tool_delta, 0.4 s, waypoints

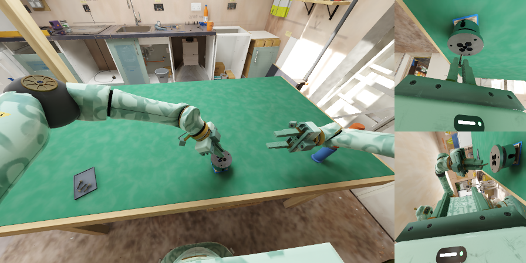R 263 353 279, -99 -1 -12, -1 100 -1, 52. L 92 435 282, 61 79 -10, 22 -4 97, 11. Base. Camera 553, 0 74 67, 100 0 0

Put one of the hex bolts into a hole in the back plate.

R500500501500500500500 L498502516500500491490 B500500500
